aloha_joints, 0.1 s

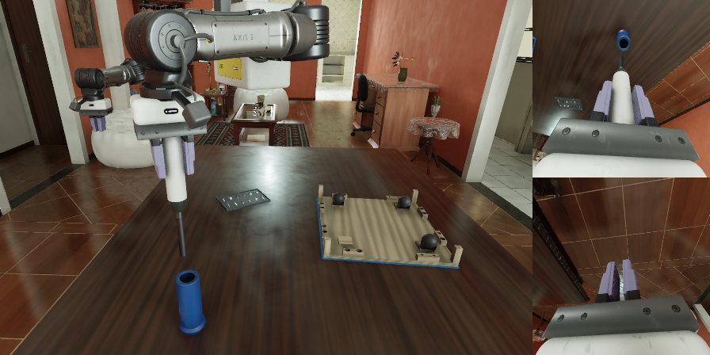R joints 65 35 -74 95 -110 92 -3, 540 -170 168, 0 0 -100, 87 -50 0, 9. L joints 97 71 -102 59 94 -87 -109, 500 682 291, 1 0 -100, 99 -11 1, 30. Torso joints 368. Base. Camera 618 1147 466, -48 -79 -39, -86 52 1
[1.699, 1.243, -1.778, 1.027, 1.646, -1.519, -1.906, 0.32, 1.139, 0.618, -1.299, 1.666, -1.916, 1.611, -0.057, 0.10, 0.368, 0.000, 0.000, 0.000]

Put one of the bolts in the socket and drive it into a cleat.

[1.691, 1.300, -1.742, 1.270, 1.619, -1.529, -1.883, 0.01, 1.130, 0.616, -1.304, 1.659, -1.925, 1.600, -0.060, 0.10, 0.374, 0.000, 0.000, 0.000]
